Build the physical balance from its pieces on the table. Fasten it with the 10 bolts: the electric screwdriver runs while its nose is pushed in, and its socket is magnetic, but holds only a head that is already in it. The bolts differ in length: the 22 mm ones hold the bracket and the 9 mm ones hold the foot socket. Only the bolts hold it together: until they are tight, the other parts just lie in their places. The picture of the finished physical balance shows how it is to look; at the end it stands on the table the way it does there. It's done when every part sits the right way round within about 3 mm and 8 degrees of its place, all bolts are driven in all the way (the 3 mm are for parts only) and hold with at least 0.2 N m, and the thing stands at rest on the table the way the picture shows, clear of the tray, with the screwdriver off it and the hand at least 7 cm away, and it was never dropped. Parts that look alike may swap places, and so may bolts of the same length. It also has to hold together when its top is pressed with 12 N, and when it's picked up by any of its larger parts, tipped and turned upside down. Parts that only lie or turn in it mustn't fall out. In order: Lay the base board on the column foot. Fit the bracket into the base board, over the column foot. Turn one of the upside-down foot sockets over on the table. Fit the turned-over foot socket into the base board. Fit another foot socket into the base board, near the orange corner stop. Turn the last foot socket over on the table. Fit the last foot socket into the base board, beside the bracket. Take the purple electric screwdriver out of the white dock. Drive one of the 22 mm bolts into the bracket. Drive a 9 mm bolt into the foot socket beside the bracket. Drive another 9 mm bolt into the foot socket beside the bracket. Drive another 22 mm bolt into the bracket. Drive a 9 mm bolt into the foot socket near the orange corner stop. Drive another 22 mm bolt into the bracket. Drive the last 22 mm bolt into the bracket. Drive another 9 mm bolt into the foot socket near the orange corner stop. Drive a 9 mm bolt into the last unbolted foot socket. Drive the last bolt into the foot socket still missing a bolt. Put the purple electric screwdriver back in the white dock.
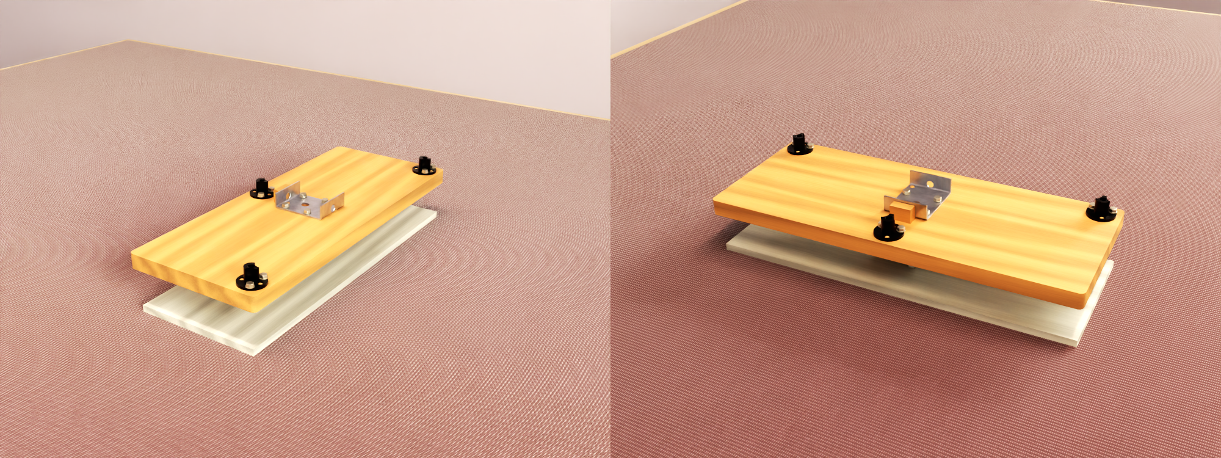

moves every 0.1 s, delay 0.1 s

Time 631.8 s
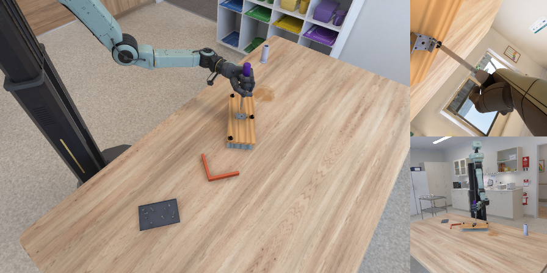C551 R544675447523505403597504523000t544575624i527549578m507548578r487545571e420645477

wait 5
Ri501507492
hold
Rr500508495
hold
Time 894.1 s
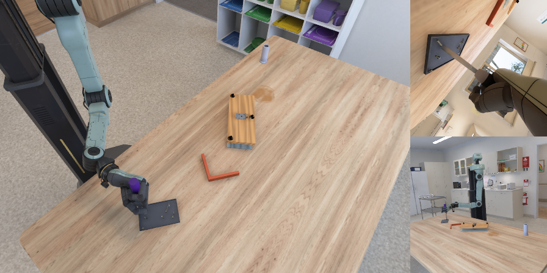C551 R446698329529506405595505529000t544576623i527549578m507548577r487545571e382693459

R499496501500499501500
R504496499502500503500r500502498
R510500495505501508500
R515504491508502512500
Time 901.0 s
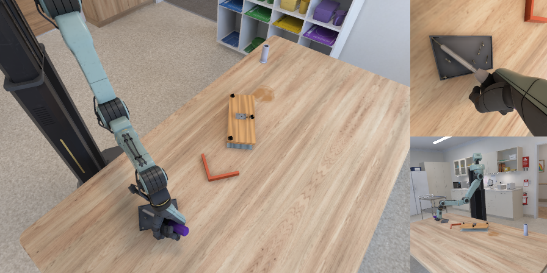C551 R463727315477560423560571537000t544576623i527549577m507548577r487545571e414673417

R494495501489506507500
R494494501487507508500
R494493502487507509500
R494493503487507509500
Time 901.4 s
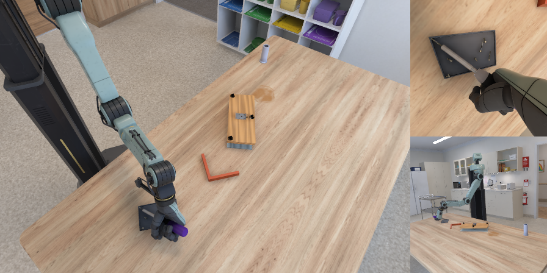C551 R460724314462543418554582518000t544576623i527549577m507548577r487545571e416674421

R494493503486507509500
R495493503486506509500m500508495
R495493504487506509500
R495493504487507509500
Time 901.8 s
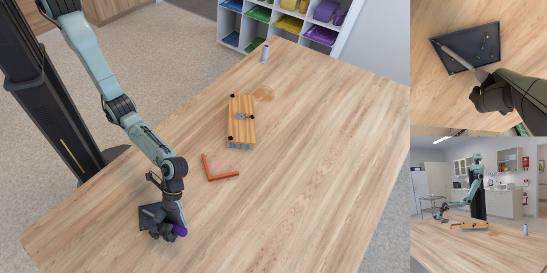C551 R458719315448521417544590496000t544576623i527549578m507548577r487545571e420675424

R496493504487507509500
R496493505487506509500
R497494506487506509500
R497494506487506509500
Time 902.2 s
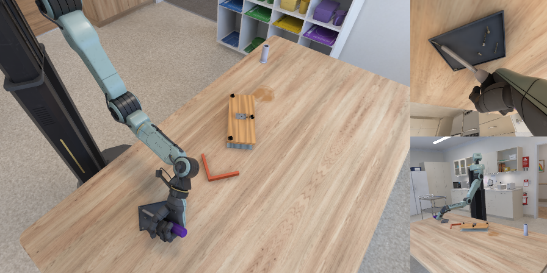C551 R456715316437498422530592473000t544576623i527549577m507548577r487545571e425672425

R498494506488506509500
R498495506488506509500
R498495506489506508500
R498495505493503506500
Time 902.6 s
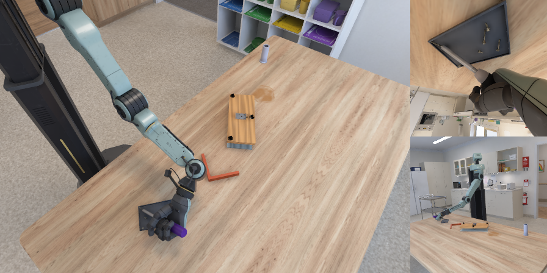C551 R455711318430476432514588454000t544576623i527549577m507548577r487545571e434664421

R498494504497500503500
R496494504
R495494503r500502498
hold
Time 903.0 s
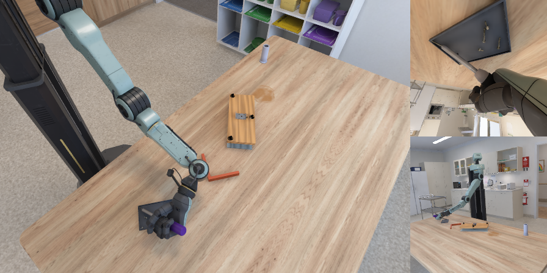C551 R454708319430473434513586451000t544576623i527549578m507548577r487545570e433666422

R499500501
R502502499505497499500m500508496
R503502497509494496500i501507492
R502502496511493494500
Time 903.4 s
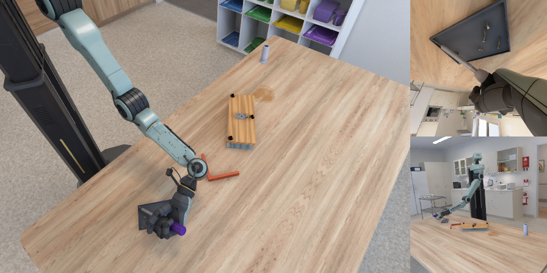C551 R455710318432479430517588457000t544576623i527549578m507548577r487545571e430668424

R503504495513492492500
R504505494514491491500
R504505494513491491500
R503506496513492491500m500508495
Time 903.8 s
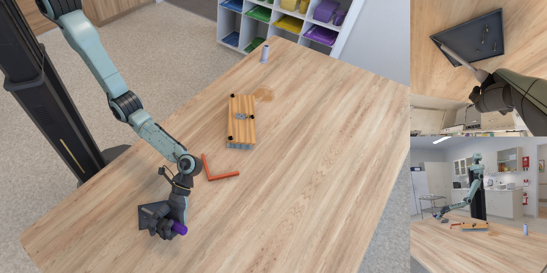C551 R457713316440501420532592478000t544576623i527549577m507548577r487545571e424673426

R504506496513492491500
R504506497513492491500
R504506497514493490500
R504506498514492490500
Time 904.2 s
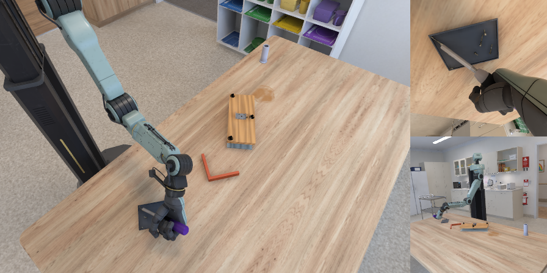C551 R460717314452525416546589500000t544576623i527549577m507548577r487545571e420674424

R504505498513492491500
R505506498513492491500
R506506498514492490500
R506506499514493490500
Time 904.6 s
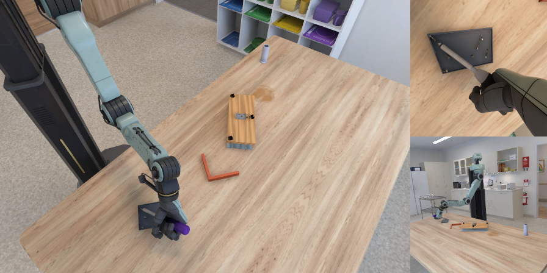C551 R463721314467547418556580523000t544576623i527549577m507548577r487545571e416674420

R505505500514493491500
R504503501510494494500r499502497
R501500500505497497500
hold
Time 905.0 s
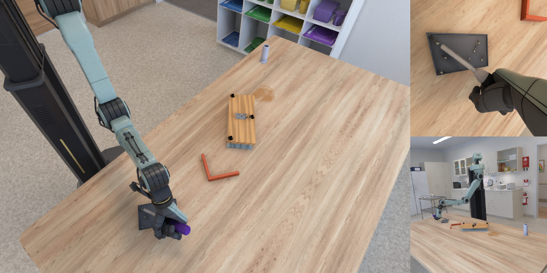C551 R465723314479560423560570538000t544576623i527549577m507548577r486545571e415672416

hold
hold
Rr500502497
hold
hold
hold
hold
hold
Rr500502497
hold
hold
Ri500507493
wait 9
Rm499508495
hold
Ri501507493r501501498
hold
hold
Rm500508495
hold
Rr499502497
hold
hold
Rm500508495
hold
hold
hold
hold
hold
hold
R499500500500501499500
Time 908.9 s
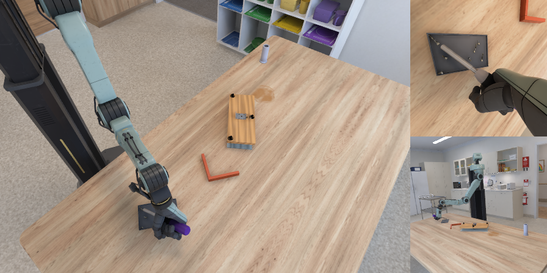C551 R465723314478560423560570538000t544576623i527549577m507548577r487545571e415671415

R498501500500502499500
R496503500500502500500
R496504500501502500500
R496504500501502500500
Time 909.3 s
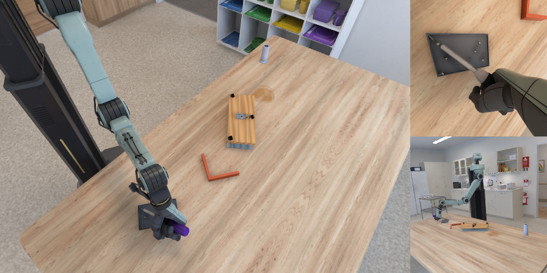C551 R464725314476560424561570536000t544576623i527549577m507548577r487545571e415672416

R497503499500502500500
R496504499500502500500
R496504500501502499500m501508496r500501498
R496503501501502499500
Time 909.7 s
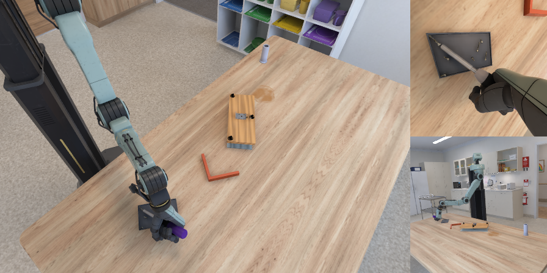C551 R462727313474560424563570534000t544576623i527549577m507548577r487545571e414672416

R497502501
R497501502
R496500503r500501497
R495499503497501501500m500508495
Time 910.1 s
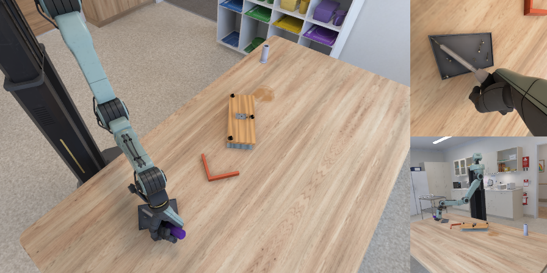C551 R461727314473561425563570534000t544576623i527549578m508548577r487545571e414672416

R494497502493504505500
R494494501489506508500
R494494502487507509500m499508495
R494494503487507509500
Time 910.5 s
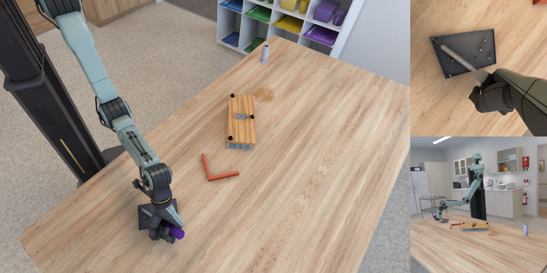C551 R458724313460547421558580518000t544576623i527549578m507548577r487545571e416674420

R494494503487507509500
R494493503487507510500
R495493503487506510500
R495493503487506510500i501507492
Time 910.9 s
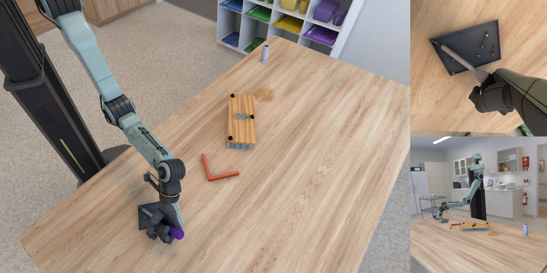C551 R455720314445525420546589496000t544576623i527549577m507548577r487545571e420674423

R495493504487506510500
R496493505487506510500
R497494505487506510500
R498494505488506510500
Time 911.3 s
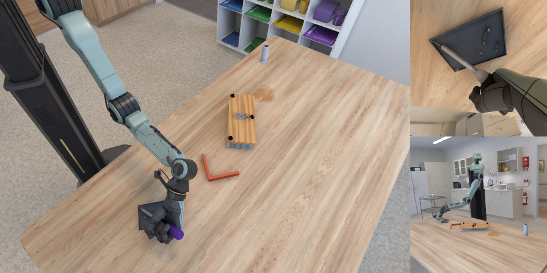C551 R453716315434502425531592475000t544576623i527549577m507548577r487545571e425671423

R497494506488506510500
R498494506488506509500i501507493
R498495505490505507500m501508495
R499497505492503506500
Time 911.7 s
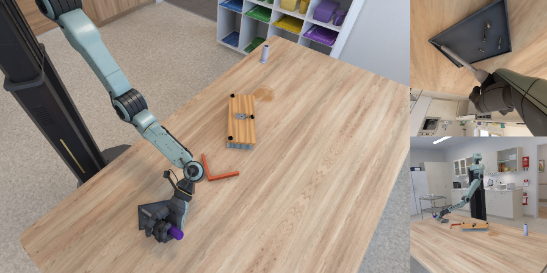C551 R452712317427481434516589457000t544576623i527549577m507548577r487545571e433664420

R499497505493503506500r501501497
R498496504
R497495503
R496495504500499501500
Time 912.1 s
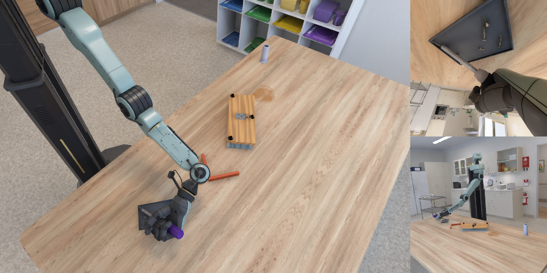C551 R452710318426473438510586451000t544576623i527549577m508548577r487545570e436661418

R496494503
R498498502m499508496r499502498
R501500500
R502502497505496498500
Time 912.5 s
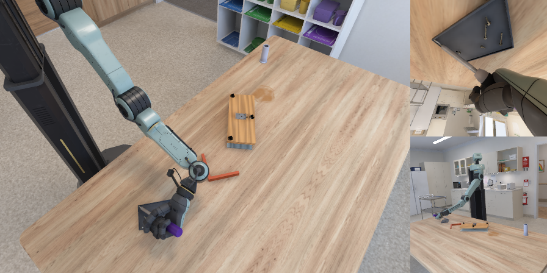C551 R452708319426473439510586450000t544576623i527549577m507548577r487545571e435662419

R503503495509494495500
R503503494511492492500
R503504494512492491500
R502506495512492490500
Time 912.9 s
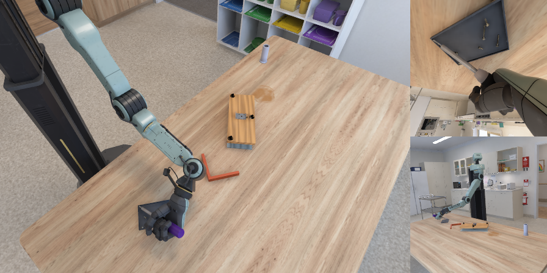C551 R453711316431491429523591466000t544576623i527549577m507548577r487545571e428669423

R503506494512491490500
R502506495513492490500i500507493
R503506496513492490500
R504506496512492490500
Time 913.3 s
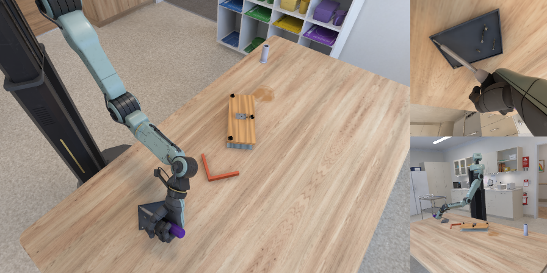C551 R456715314441514421540591487000t544576623i527549577m507548577r487545571e422673423

R504506496513492490500
R504505497513492490500
R504505498513492489500m500508495
R504506499513493489500
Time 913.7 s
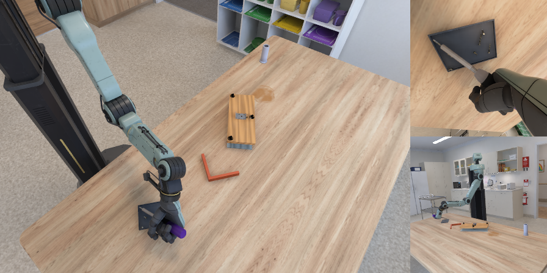C551 R459719313455537419553584509000t544576623i527549577m507548577r487545571e418674421

R504507499513493490500
R506507499513492490500i501507493
R506506499513492490500
R503502500509495493500
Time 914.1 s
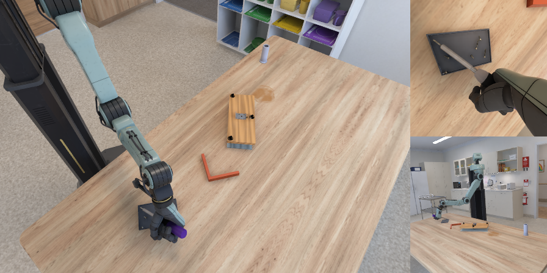C551 R462723313471557423562572531000t544576623i527549577m507548577r487545571e415672416

hold
R500500501
hold
hold
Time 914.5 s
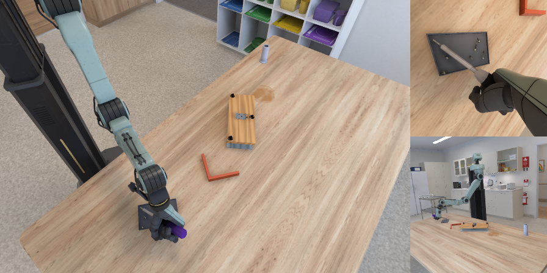C551 R462723313473560424563570533000t544576623i527549577m507548577r487545571e415671415

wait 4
Rm501507495
hold
hold
hold
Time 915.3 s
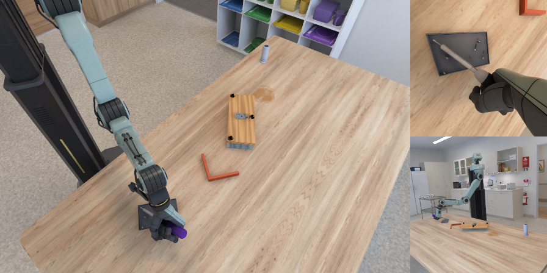C551 R462723313473560425563570533000t544576623i527549577m508548577r487545571e415671415

Rm500508495
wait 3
Rm499508495r500502497
hold
hold
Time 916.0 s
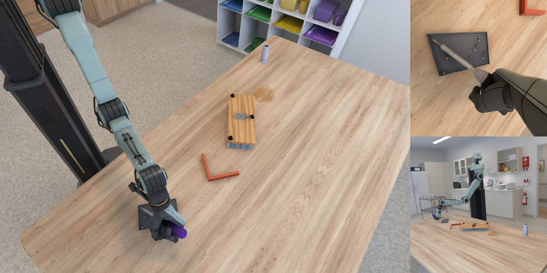C551 R462723313473560425563570533000t544576623i527549577m507548577r487545571e415671415

hold
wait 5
Rm500508496
hold
hold
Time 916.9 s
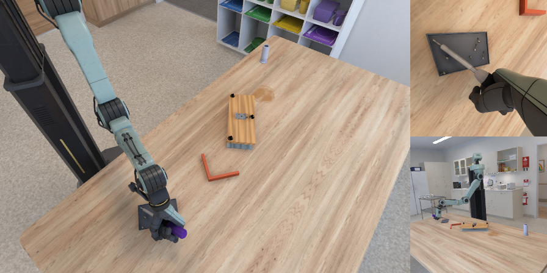C551 R462723313473560425563570533000t544576623i527549577m507548577r487545571e415671415

hold
Rr500501497
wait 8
Rm500507495
hold
R501498501
R506492508501498498500
R513485515500497496500
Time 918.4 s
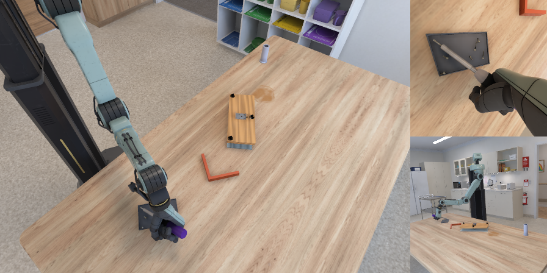C551 R463723313474560424563570534000t544576623i527549577m507548577r487545570e415672416

R518483521500496495500
R523483525500495494500m500508495
R527485530499494493500
R529487533499493492500r500502498
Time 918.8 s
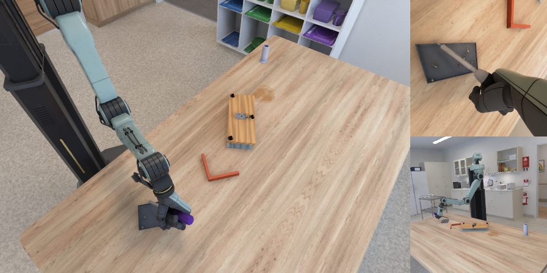C551 R472716323485561422566565538000t544576623i527549577m507548577r487545570e414676423

R529487534500493491500
R528485534500493491500
R528484533499493491500
R530484534499493491500
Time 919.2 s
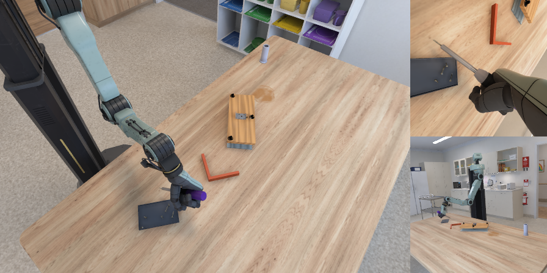C551 R485710338501561421570556544000t544576623i527549577m507548577r487545571e413681431

R529485534500493492500
R528486534500492492500m500508496
R527487536499492491500
R526486536499493491500
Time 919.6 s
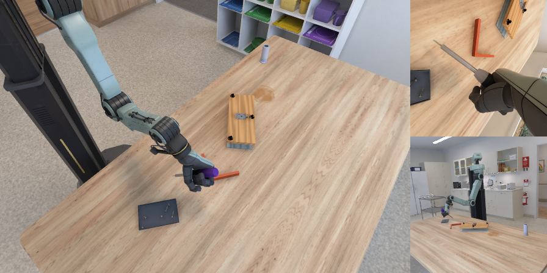C551 R499703354518558421571548551000t544576623i527549577m507548577r487545571e412684438

R526485536500493491500
R526485535500492491500
R525485536499492491500
R524485537499492491500
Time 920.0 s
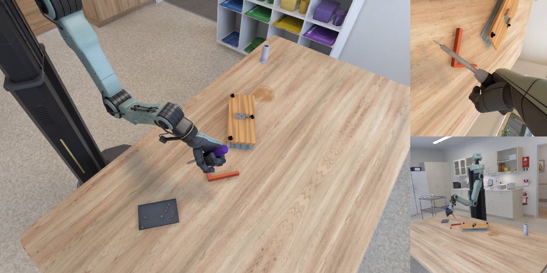C551 R511697370534554423571539558000t544576623i527549577m507548577r487545571e411686445

R525484537500492491500
R526484537500492491500m500508495
R526484536499492491500
R525485537499492491500
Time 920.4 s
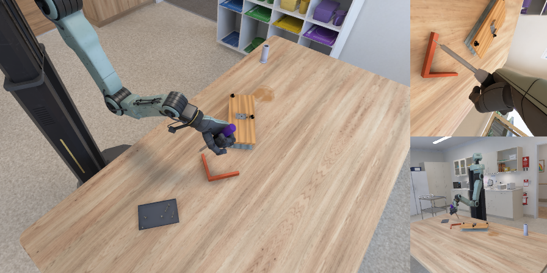C551 R523690387549546427569531566000t544576623i527549577m507548577r487545571e410687450

R524484538500492491500
R524483539500492491500r499501497
R524485538499492490500
R523487536499492490500
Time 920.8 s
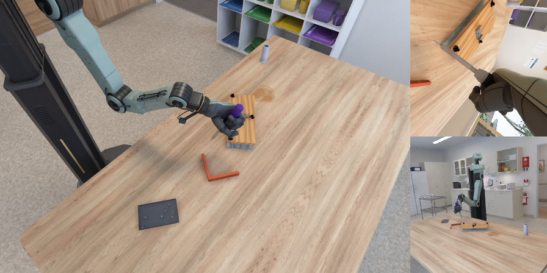C551 R534682404563537432565522573000t544576623i527549577m507548577r486545571e410688454

R523486535499491491500
R524484536499491491500
R524486538499491490500
R523488539500491490500r500502497
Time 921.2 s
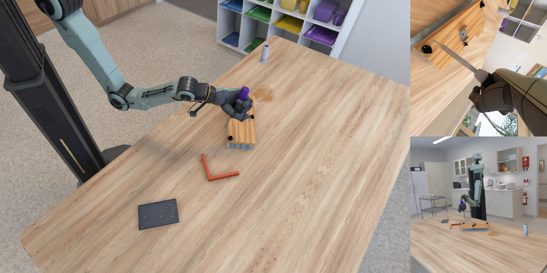C551 R545676420576526440558515580000t544576623i527549577m507548577r486545571e412688457

R521491539500491490500
R521493538499491490500
R519499533499492491500
R517503528499493493500r501502497
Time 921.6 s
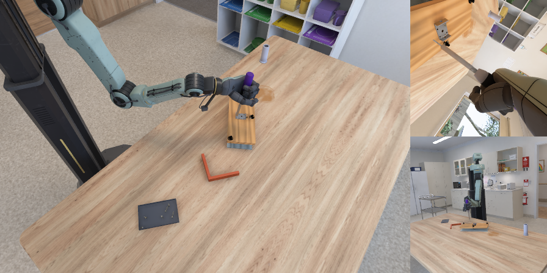C551 R555672438586513450549508587000t544576623i527549577m507548577r486545571e414687460

R512508521499494495500
R508511515500496496500
R503514508
R500514502500499500500
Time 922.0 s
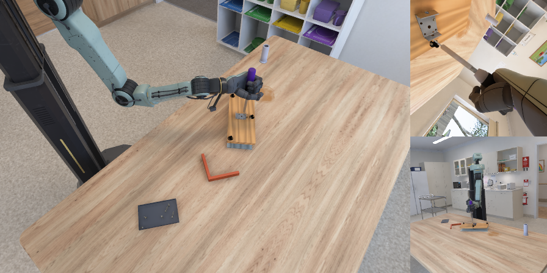C551 R560676447589505455544505590000t544576623i527549577m507548577r487545571e414687461

R499509500500499500500r499501497
hold
R500500499
hold
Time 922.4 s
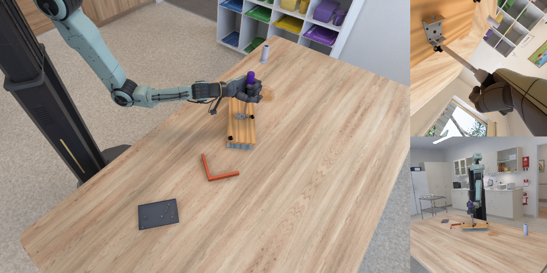C551 R560679447590504456544505590000t544576623i527549577m507548577r486545570e413688461

R500499500500500502500
Rr500502498
hold
Rm499508495
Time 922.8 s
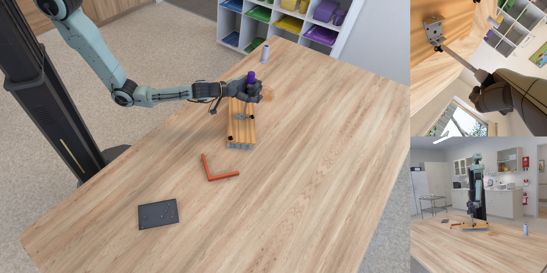C551 R560679447590505456544506590000t544576623i527549577m507548577r487545571e413687461

hold
hold
hold
hold
